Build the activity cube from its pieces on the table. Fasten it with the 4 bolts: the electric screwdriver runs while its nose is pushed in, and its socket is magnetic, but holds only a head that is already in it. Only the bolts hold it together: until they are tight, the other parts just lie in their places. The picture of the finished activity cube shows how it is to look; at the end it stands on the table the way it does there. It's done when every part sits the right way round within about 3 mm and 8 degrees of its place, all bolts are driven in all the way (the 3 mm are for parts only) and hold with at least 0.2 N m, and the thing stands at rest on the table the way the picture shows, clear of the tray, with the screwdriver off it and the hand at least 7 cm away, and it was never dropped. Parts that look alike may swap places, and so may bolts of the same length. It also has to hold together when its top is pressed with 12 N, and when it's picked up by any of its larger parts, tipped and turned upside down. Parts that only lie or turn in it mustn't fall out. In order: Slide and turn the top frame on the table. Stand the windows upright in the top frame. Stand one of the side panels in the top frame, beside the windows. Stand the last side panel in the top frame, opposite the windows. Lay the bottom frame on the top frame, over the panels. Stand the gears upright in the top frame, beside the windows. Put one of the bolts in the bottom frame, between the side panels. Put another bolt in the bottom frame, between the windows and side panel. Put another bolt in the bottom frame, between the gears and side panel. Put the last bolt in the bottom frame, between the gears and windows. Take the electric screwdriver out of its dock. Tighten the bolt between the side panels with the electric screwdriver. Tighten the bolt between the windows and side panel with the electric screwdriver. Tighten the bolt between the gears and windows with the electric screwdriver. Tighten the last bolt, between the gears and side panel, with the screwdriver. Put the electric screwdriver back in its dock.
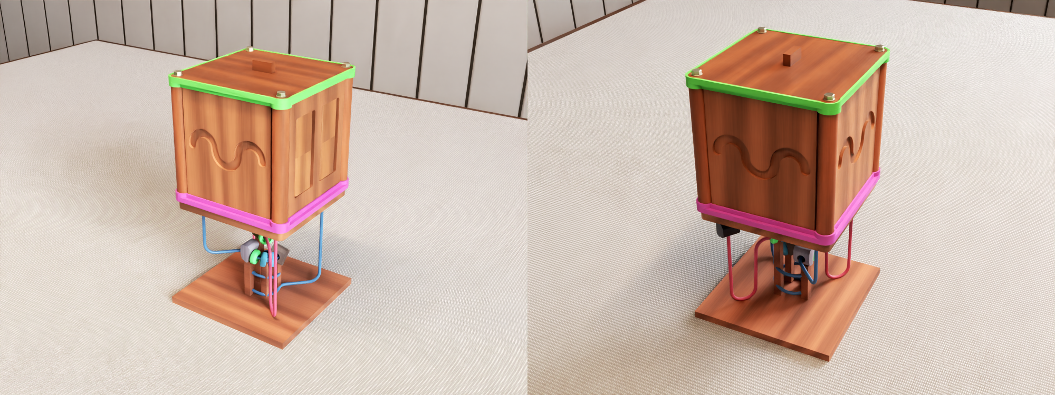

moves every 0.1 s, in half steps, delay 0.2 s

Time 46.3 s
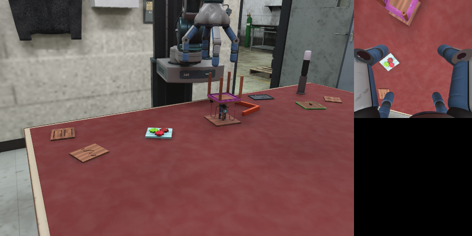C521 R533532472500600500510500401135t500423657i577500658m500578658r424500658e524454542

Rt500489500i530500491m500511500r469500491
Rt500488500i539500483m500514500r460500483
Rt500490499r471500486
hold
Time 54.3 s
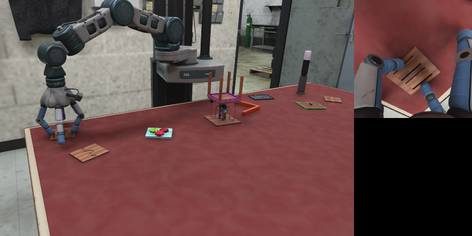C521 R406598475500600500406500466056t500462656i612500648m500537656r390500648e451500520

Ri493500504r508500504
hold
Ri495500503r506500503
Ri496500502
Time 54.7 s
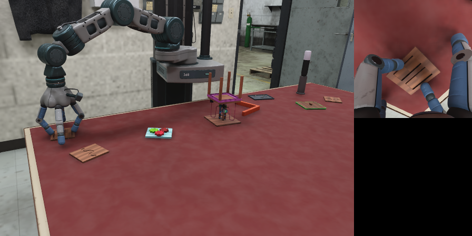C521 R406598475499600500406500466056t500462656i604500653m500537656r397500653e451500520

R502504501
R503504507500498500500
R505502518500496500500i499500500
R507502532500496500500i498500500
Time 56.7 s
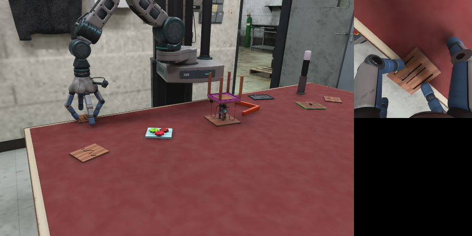C521 R414598516499600499413499450056t500463656i597500656m500538657r403500656e453476538

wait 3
Rt500501500i505500498m500496499r496500498
Rt500496501i512500494m500501500r487500493
Rt500492501i518500489m500506500r480500488
Rt500491501i520500487m500508500
Rt500493501i517500488m500508501r487500490
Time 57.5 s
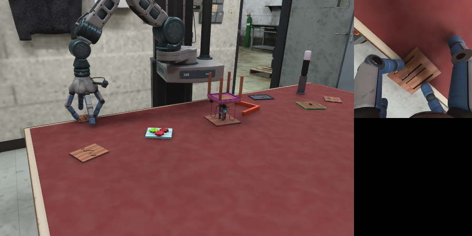C521 R415598516499600500413499450056t500463656i601500654m500538657r398500653e453476538

Rt500498500m500506501r490500492
R498494499m500503501
R499490502t500502500m500498500
R499480502495498497500t500511500m500488500
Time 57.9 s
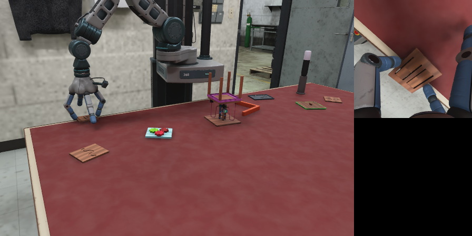C521 R415598516500600500413500450072t500454657i621500641m500545657r381500642e453476538

R499468502486496492500t500511500m500488500
R497466500480484491500t500512500m500488500
R496472499475470490500t500511500m500488500
R494484498474452492500t500501500m500497499
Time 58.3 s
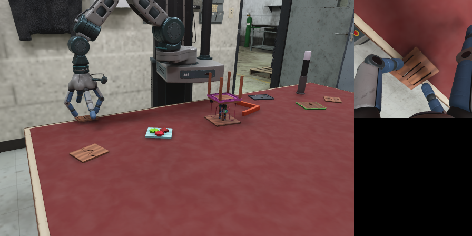C521 R414594516502600496414500449056t500463657i624500638m500538658r376500638e453474542

R491492499472440498500t500509496i498500502m500485494r502500502
R492498497472434502500t500518492i495500504m500472486r505500505
R492500497469432505500t500527487i493500506m500462477r507500506
R491500499470434508500t500519490i493500506m500473483r507500506
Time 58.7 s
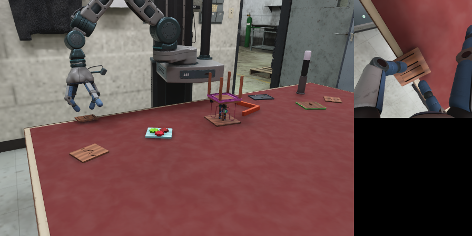C521 R414590515510598482430494428040t500470657i624500638m500529657r376500638e447472550

R491500499469436510500t500509496i493500505m500488494r507500505
R494500498466436513500t500486508i507500494m500522513r494500495
R493500500465436515500t500486509m500522513
R493500500464438516500i508500493
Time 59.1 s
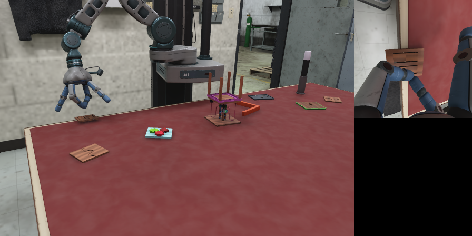C521 R412590514519592467479470407000t500490649i615500646m500503645r384500645e439475556

R491502499462440520500
R491502499461444521500t500499500
R491502499461446521500
R494508498458458514500
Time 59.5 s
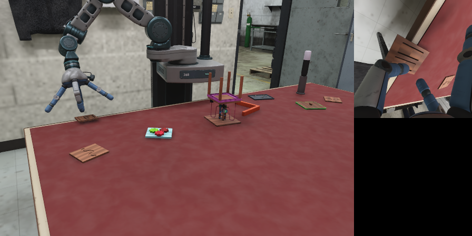C521 R411590514527585454527448419028t500476658i624500638m500523657r377500639e431480563

R496516499456474503500
R496518502463488494500
R498516503474496492500
R500510503486500492500
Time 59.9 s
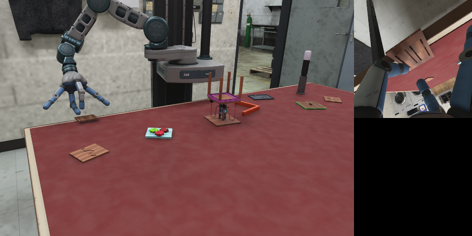C521 R409591513534574442554434447029t500476657i624500638m500524657r376500639e422491571

R502504501
hold
hold
hold
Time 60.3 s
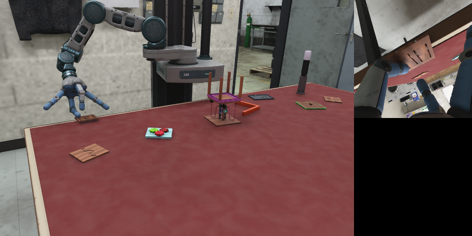C521 R409593513539562432552424461029t500476657i624500638m500524657r376500639e417500575

hold
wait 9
R500496500504504498500
R502488501512510494500t500494500m500506500
R503478500522518489500t500482500m500518500
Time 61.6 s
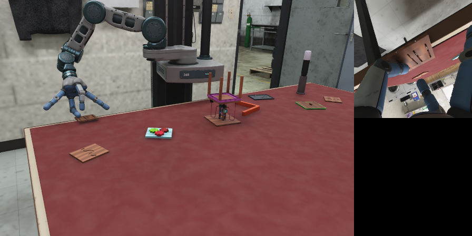C521 R409594513539562432552424461029t500476657i624500638m500524657r376500639e417500575

R504470498533526484500t500480500m500520500
R506466499540534482500
R504466501542540483500
R506470502543542484500
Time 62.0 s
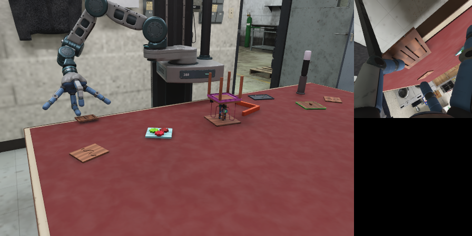C521 R410590513536569437540428443059t500460658i624500638m500538658r376500639e421491572

R509476501542542486500
R510482500541544487500
R507488500540548489500
R507492500537548492500
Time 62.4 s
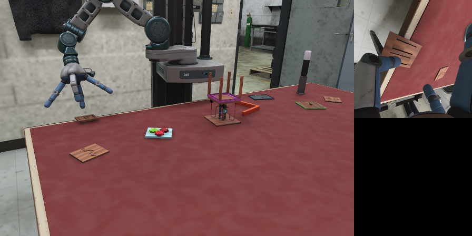C521 R411584514528582451509447416072t500454657i624500638m500545658r376500639e432478565

R509498501536548494500
R509502501535550495500
R510506500534552497500
R508510499533554501500
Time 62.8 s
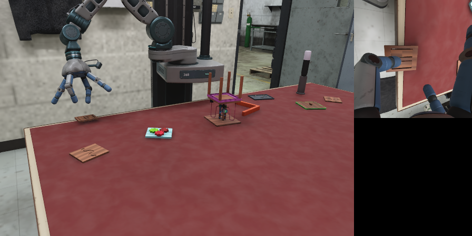C521 R412582515519592466473472408072t500454657i624500638m500545658r376500639e443471558

R507514500531554505500
R507516500530552506500
R506522499527552507500
R504530498523544509500
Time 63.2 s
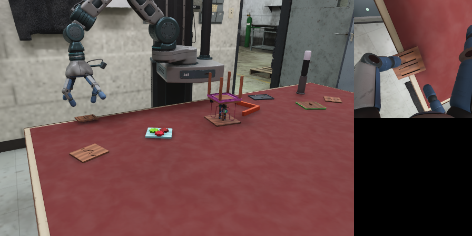C521 R414584515509598483438493422072t500454657i624500638m500545658r376500638e451469550

R503538500516532509500
R503540500510520507500
R500540500505510503500
R501532498
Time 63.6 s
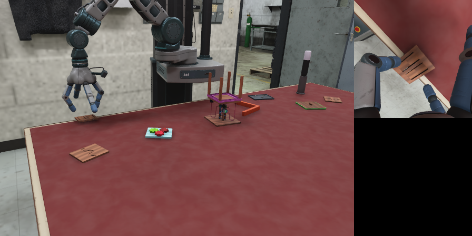C521 R414589516502600497417500444072t500454657i624500638m500545658r376500638e455472541

R498524499
R500514500
R500508500
R500504500
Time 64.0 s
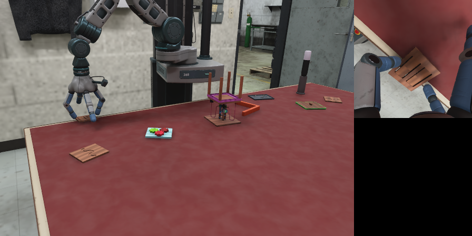C521 R414597516500600500414500450072t500454657i624500638m500545658r376500638e453476538

hold
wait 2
Rt500504500m500496500
Rt500512500m500488500
Rt500501500m500498500
